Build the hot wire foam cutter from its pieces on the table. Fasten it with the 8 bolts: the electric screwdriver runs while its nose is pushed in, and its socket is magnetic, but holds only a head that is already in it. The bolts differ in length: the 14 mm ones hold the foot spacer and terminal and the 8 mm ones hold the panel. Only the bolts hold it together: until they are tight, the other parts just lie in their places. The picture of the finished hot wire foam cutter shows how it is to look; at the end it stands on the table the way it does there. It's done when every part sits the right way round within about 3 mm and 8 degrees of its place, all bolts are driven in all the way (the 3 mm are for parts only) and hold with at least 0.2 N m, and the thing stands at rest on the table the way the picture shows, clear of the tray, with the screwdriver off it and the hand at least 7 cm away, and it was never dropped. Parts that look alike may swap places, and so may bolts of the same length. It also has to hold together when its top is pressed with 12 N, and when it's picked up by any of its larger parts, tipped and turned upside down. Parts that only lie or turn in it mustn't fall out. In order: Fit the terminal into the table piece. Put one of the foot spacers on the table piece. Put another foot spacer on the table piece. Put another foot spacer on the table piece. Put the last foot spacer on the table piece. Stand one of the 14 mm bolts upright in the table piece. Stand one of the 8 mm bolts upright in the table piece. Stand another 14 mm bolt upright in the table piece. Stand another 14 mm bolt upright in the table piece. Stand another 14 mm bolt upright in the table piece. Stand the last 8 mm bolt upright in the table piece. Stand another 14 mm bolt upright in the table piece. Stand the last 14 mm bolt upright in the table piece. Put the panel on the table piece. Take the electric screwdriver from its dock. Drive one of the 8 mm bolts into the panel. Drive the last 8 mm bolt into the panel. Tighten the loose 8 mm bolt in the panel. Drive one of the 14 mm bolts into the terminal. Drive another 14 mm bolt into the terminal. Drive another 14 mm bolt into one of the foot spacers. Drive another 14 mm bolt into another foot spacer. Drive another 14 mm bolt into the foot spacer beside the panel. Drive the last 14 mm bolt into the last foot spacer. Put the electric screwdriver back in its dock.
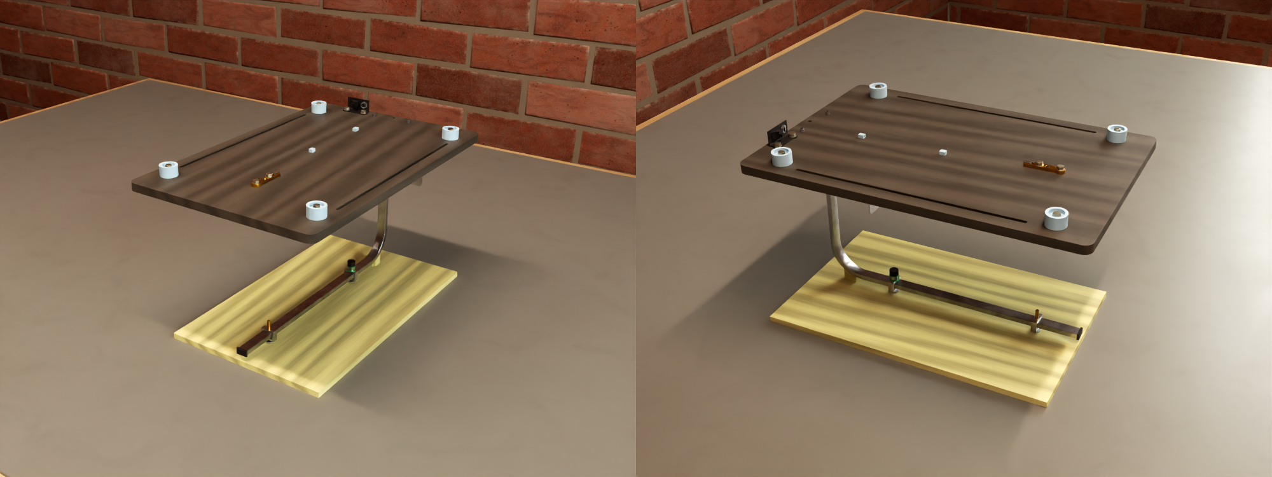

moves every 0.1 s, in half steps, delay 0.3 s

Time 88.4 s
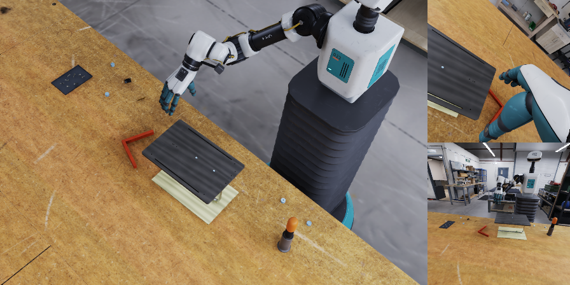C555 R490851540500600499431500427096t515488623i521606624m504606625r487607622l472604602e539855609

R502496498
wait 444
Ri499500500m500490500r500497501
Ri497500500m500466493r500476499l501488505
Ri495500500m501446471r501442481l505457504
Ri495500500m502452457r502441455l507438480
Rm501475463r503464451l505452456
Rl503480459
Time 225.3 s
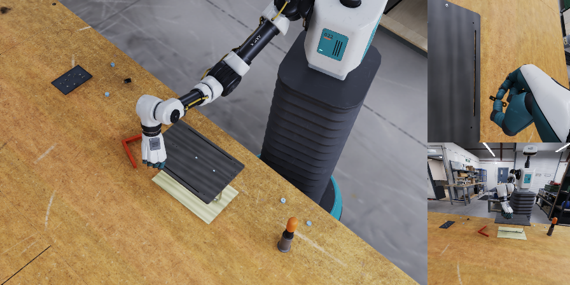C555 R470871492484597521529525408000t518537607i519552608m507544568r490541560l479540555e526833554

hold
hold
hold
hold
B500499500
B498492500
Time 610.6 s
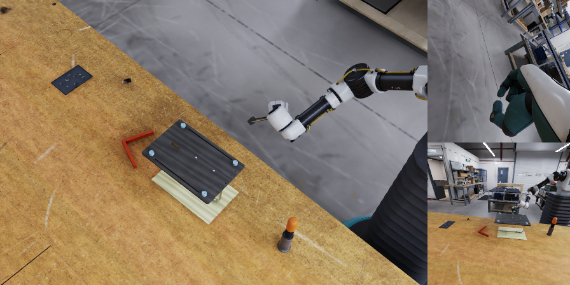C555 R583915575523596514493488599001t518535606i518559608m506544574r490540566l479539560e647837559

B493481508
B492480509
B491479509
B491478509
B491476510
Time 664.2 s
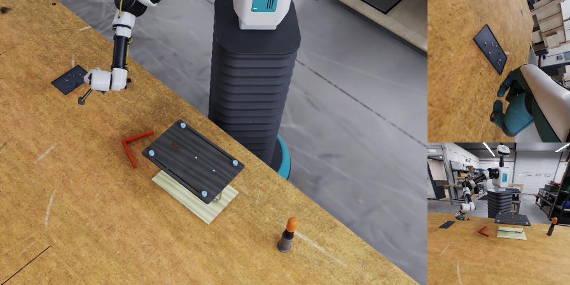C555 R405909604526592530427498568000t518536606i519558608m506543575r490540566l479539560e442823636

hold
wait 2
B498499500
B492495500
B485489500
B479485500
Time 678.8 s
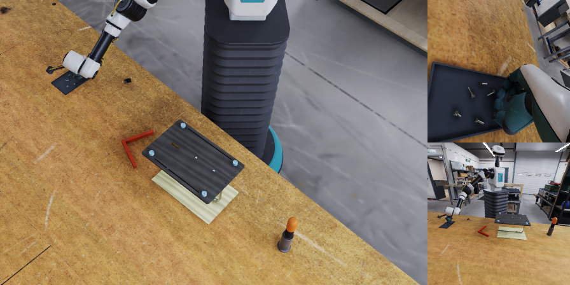C555 R376927636511599505467499595000t517539606i519552608m507544568r490541561l478540555e440835645

R457468412488476521500l501500501
R459468412488476519500
R462464409490474519500
R468460407492474519500m500500501
R474458406492472517500
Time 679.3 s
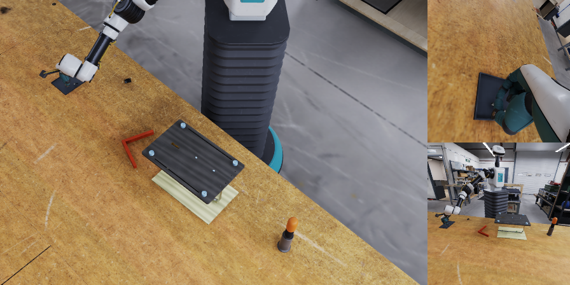C555 R364920617497600497452501588000t517539606i519552608m507544569r490541562l479540556e438834640

R480456406492472517500
R486454405494470517500
R492454404496470517500
R496452402497468514500t500501500
R504452401499468514500
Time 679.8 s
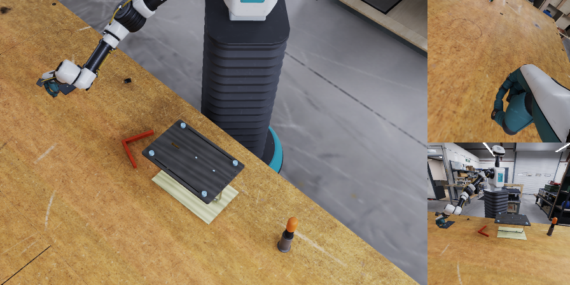C555 R356911593484598487433499574000t517539606i519552608m507543570r490541562l479540556e440835631

R510450400501466514500
R516452402503466514500
R522454403503466514500
R528458405505468514500
R532458406507468513500
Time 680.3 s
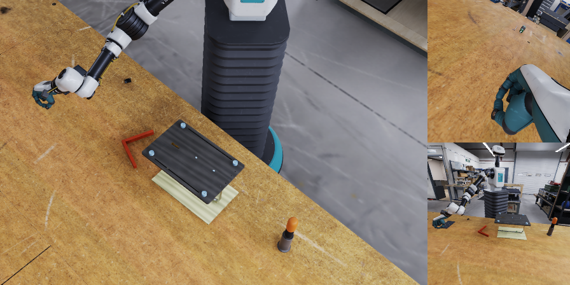C555 R355899569477596482416490553000t517539606i519552608m507543570r490541562l479540556e443837622

R539458409507468513500
R545456413507468513500
R551456414509468513500
R554458418511470511500
R558462417511470511500
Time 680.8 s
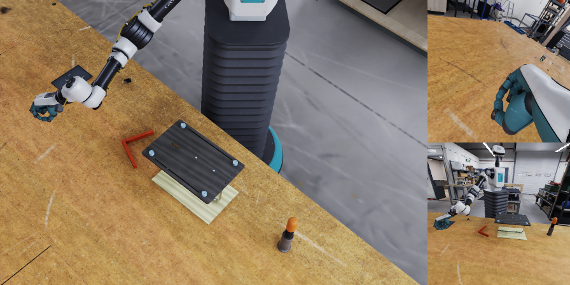C555 R362889544472594480406477526000t517539606i519552608m507543570r490541562l479540556e448839612

R566464419511470511500
R574468422511472509500
R579470429513474509500
R586474435513474507500
R588476442513474505500
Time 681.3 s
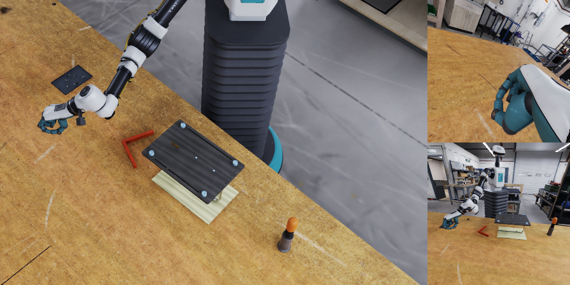C555 R376880523468593482406467498000t517539606i519552608m507543570r490541562l479540556e455841604

R591480446513474505500
R593484452514476503500
R600490455514476501500
R603492463514478499500
R605498469514478497500
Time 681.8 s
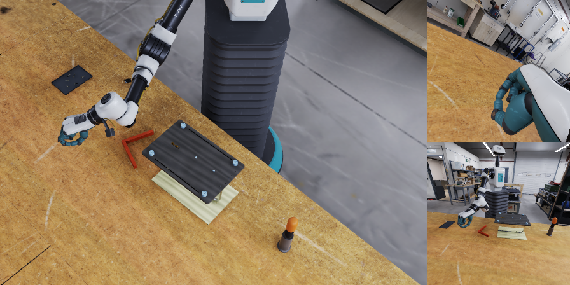C555 R397875507466593485411464473000t517539606i519552608m507543570r490541562l479540556e465844597

R606500475514478495500
R605504481515478492500
R605506487515480492500
R606506493515480490500
R606506499515478490500
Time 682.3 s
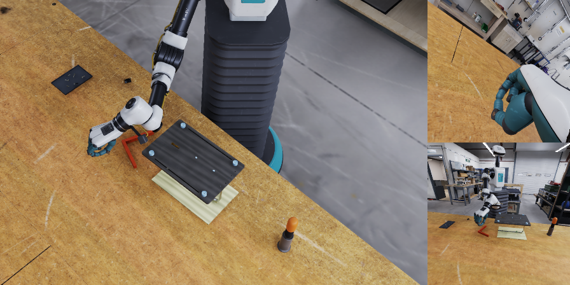C555 R423875499471595491417470452000t517539606i519552608m507543570r490541562l479540556e477848592

R607508505515478488500
R608508509515478486500
R602508509513480487500
R590506511513482489500
R570506511511484491500
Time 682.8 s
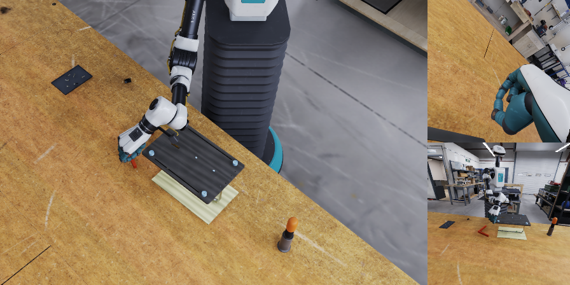C555 R450878498480598499426484435000t517539606i519552608m507543570r490541562l479540556e491852591

R549504509507488493500
R531506507504492496500
R521508504502496496500
R512508503502498498500
hold
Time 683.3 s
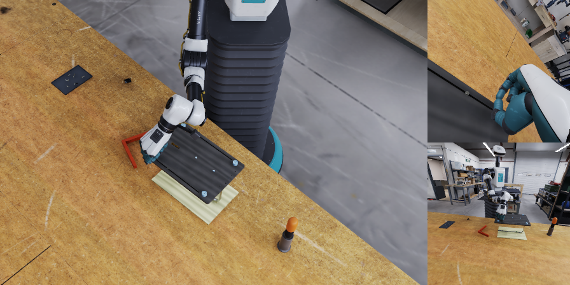C555 R468880500487599505435496424000t517539606i519552608m507543570r490541562l479540556e501854592

hold
hold
hold
hold
hold
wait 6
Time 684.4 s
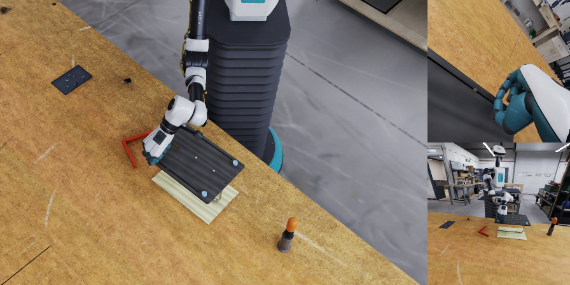C555 R470882500488599506436497423000t517539606i519552608m507543570r490541562l479540556e502855592

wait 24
R502498504
R504498504
R505498506
R504502504
R502506504
R502508504
R502504504
R502500502
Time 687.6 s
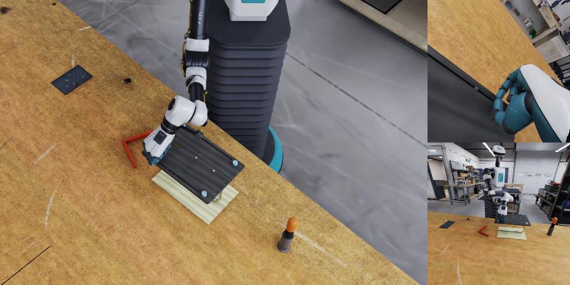C555 R471883500488599506436497423000t517539606i519552608m507543570r490541562l479540556e503855593

R502498502
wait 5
R502498502
hold
R502500502
hold
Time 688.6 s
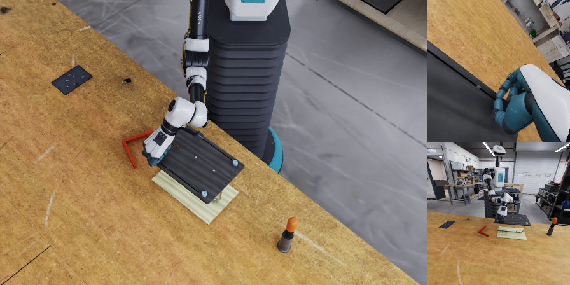C555 R471884501488599506436497423000t517539606i519552608m507543570r490541562l479540556e503856594

R502500502
hold
R500500502t501502499
R502496502
hold
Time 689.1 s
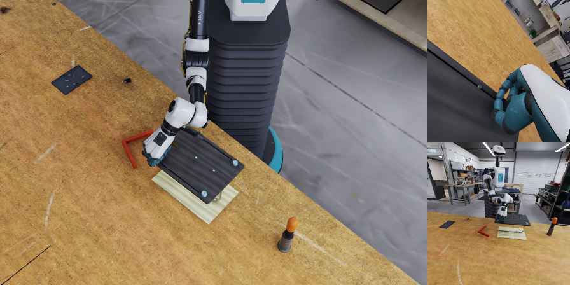C555 R471885500488599506436497423000t517539607i519552608m507543570r490541562l479540556e503856594

hold
hold
hold
hold
hold
hold
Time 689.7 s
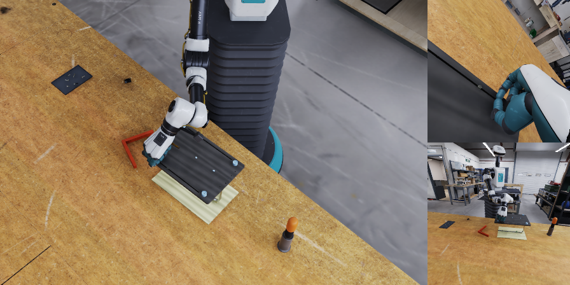C555 R471885500488599506436497423000t518539607i519552608m507543570r490541562l479540556e503856594

hold
hold
hold
Rt500501499
hold
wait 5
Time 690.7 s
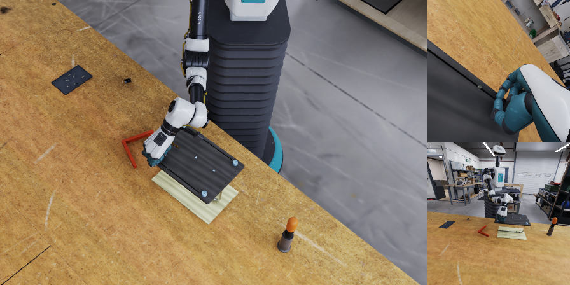C555 R471885500488599506436497423000t518539606i519552608m507543570r490541562l479540556e503856594

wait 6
Rt500501500i500499500
Rt500499500i500501500
Rt500497500i500503500
Rt500495500i499507500
Rt500497500m500500502r500500502l500500502
Rl500499502
Rm499500502r500500502l500499502
Rm499500502r500500502
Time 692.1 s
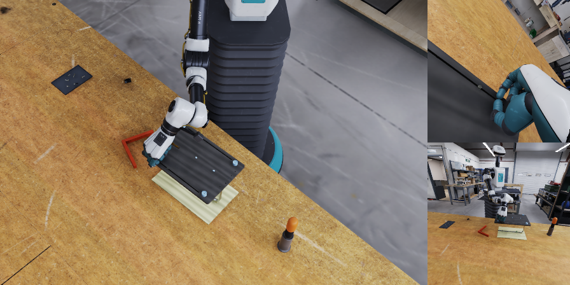C555 R471885500488599506436497423000t518536606i519555608m507544570r490541562l479540556e503856594

R502494502m500500502l500500502
R502490502m500500502r500499501l500500501
R502482502
R500474502
R498464502
R495458507
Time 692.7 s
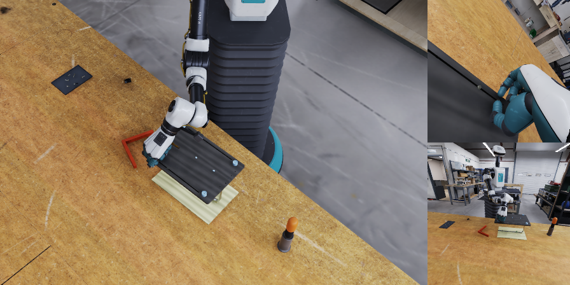C555 R471884500488599506436497423001t518535606i518559608m506543574r490541565l479539559e503855593

R495466507
R497482506
hold
hold
hold
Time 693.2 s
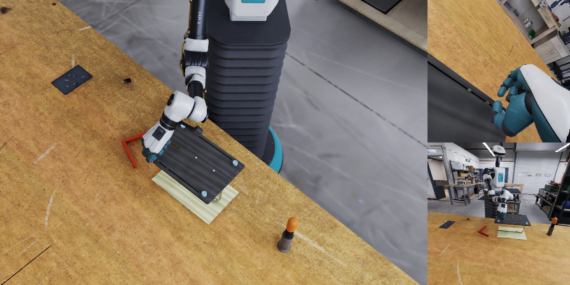C555 R470877501488599506436497423001t518535606i518559608m506543574r490540566l479539559e502855592

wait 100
R499484506
R493470511500496500500
R475468529500490500500
R455480551500482500500
R439500567500476500500
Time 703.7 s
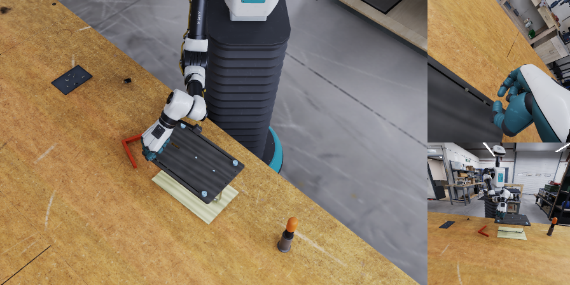C555 R469875502488599506436497423001t518535606i518559608m506543574r490540566l479539559e501855592

R436516575500472498500
R438530575500474498500
R441540571500474496500
R443548566500476496500
R445552566497478494500
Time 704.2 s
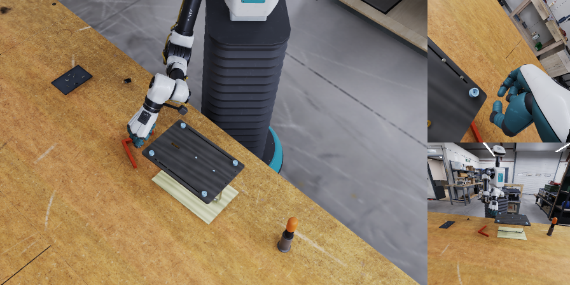C555 R456875515488599504451497413001t518535606i518559608m506543574r490540566l479539559e484859605

R444556564497480494500
R442556562497480494500
R444560558497482492500
R446566558497484492500
R448570556497486492500
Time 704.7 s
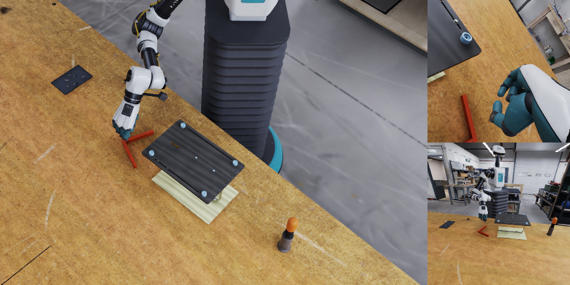C555 R441888532491600501469498405001t518535606i518559608m506543574r490540566l479539559e455851633

R451570553497486494500
R458564545497488494500
R468554536497492494500
R479544526498494496500
R486536520500496498500
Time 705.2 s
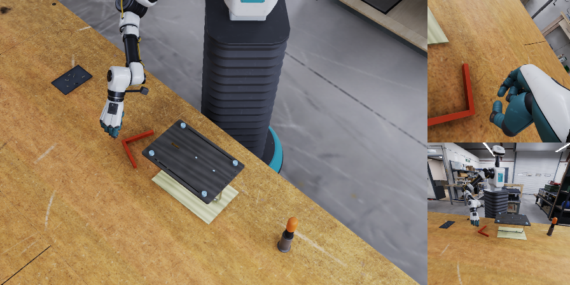C555 R428906546497600498482497402001t518535606i518559608m506543574r490540566l479539559e440835647

R493520511
R498506504
hold
R502498500
hold
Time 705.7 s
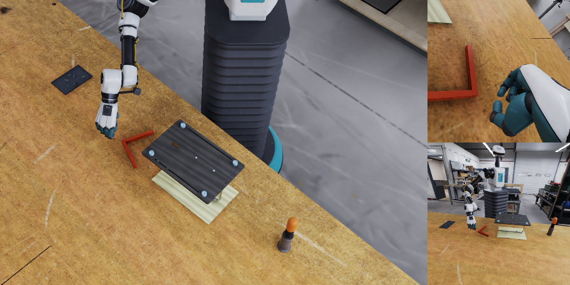C555 R423915551500600496486496401001t518535606i518559608m506543574r490540566l479539559e441836649

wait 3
B498497497
B494493493
B490488489
B487483485
B484480481
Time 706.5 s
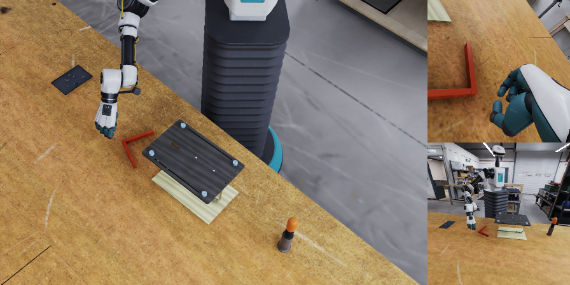C555 R422915552500600497485497401001t518535606i518559608m506543574r490540566l479539559e441836650

B481476477
B478473475
B476471473
B475470472
B475470471
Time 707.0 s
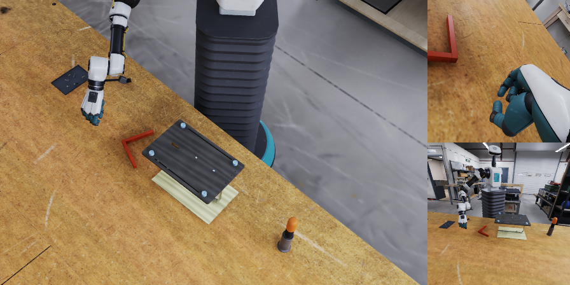C555 R405916570500600497478497402001t518535606i518559608m506543574r490540566l479539559e432836664

B475470471
B476470471
B477471473
B479474475
B481477478
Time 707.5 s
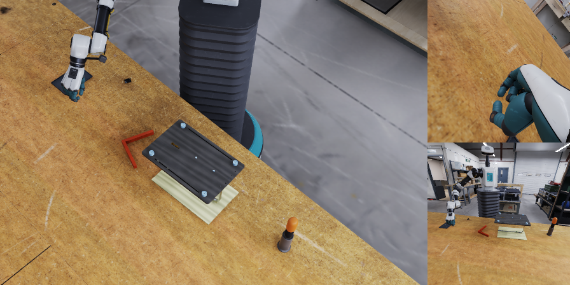C555 R381916599499600497468497405001t518535606i518559608m506543574r490540566l479539559e419836690

B484480481
B487484485
B490488489
B494493493
hold
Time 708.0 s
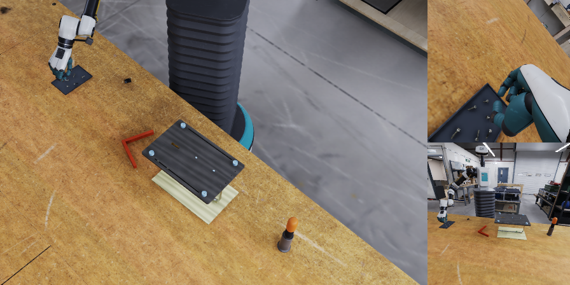C555 R365916624499600497460496408001t518535606i518559608m506543574r490540566l479539559e409836712

hold
hold
hold
hold
hold
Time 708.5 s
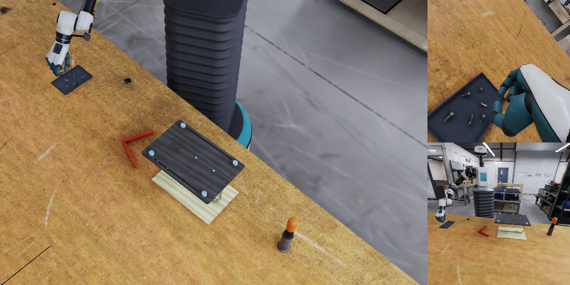C555 R363915629499600497459497409001t518535606i518559608m506543574r490540566l479539559e408837718

hold
hold
hold
hold
hold
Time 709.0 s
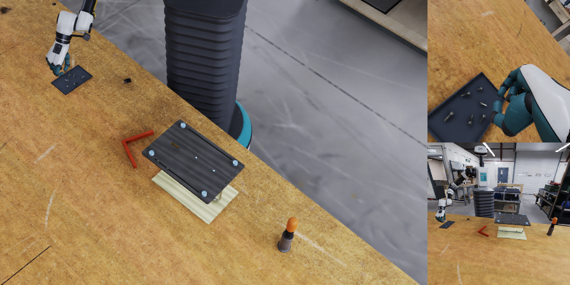C555 R362916629499600497459497409001t518535606i518559608m506543574r490540566l479539559e408836718

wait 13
R502502498
R504510498500498500500
R506516497
R506518497
R504512498
